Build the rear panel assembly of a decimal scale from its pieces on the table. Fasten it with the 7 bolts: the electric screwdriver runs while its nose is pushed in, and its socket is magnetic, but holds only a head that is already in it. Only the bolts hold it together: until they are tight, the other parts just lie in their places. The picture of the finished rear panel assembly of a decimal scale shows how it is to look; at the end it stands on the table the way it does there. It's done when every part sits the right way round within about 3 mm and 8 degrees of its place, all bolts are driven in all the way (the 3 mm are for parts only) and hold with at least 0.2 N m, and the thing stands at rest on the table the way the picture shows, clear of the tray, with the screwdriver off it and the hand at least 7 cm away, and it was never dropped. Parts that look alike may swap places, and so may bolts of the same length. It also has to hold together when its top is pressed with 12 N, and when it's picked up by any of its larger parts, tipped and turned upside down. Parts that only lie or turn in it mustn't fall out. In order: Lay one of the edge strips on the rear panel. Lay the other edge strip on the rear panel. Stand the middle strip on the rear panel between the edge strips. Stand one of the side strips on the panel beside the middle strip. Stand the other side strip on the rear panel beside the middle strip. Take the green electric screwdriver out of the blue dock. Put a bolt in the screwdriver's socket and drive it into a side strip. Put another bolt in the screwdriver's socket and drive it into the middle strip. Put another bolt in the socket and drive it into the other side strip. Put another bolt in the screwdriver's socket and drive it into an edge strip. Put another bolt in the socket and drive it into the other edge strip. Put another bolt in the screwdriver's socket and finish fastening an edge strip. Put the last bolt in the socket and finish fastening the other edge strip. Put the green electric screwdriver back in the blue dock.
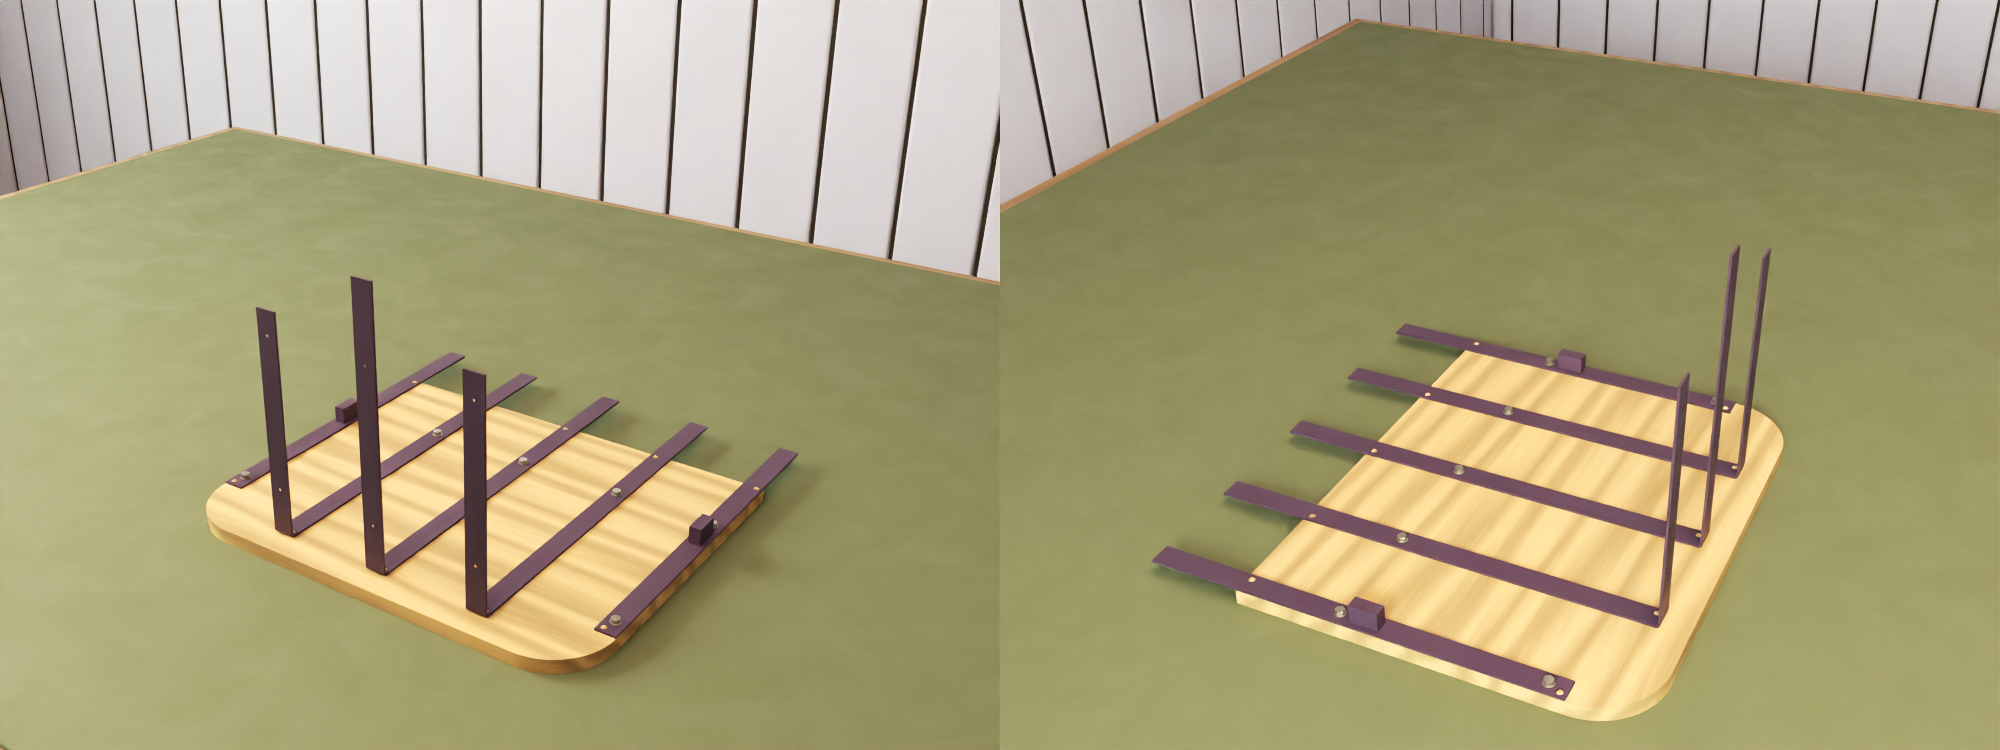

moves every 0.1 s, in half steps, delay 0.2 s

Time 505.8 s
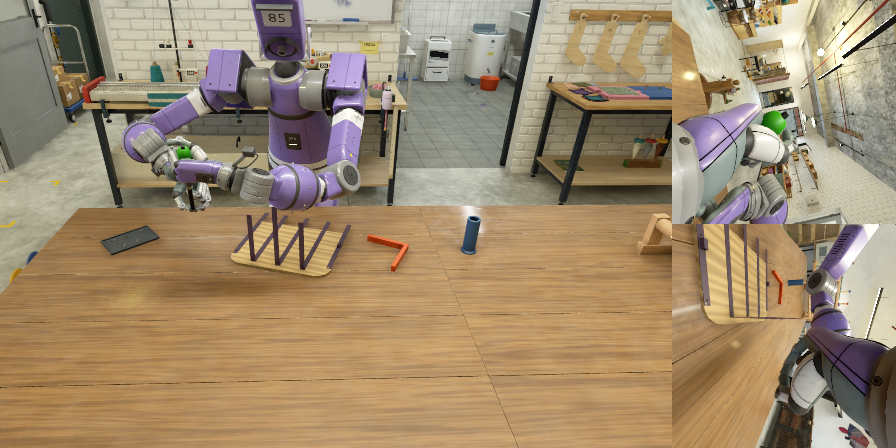C530 R413646515514563424598502520000t519539606i520551608m507545563r490544556e350627608 L410596510439459567577488563000t535436603i520462568m506463567r490466561e506636547

R503500500496524510500
R503500500496520510500
R500500500497512506500
hold
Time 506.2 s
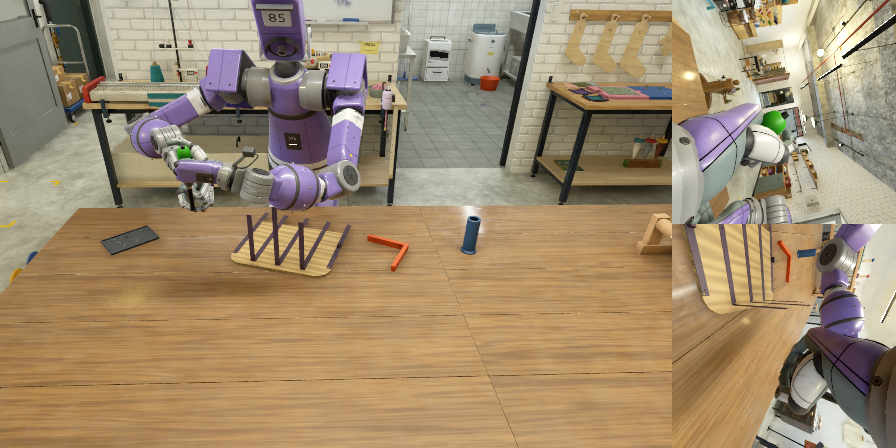C530 R412646516493561421599512500000t519539606i520551608m507545563r490544556e349626609 L410596510439459567577488562000t535436603i520462568m506463567r490466561e506636547

R500500500 Lr500491492
hold
hold
Li501491490r499491492
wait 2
R500500500500504503500 L497500500501494496500
R500500500498512507500 L494500497503488494500
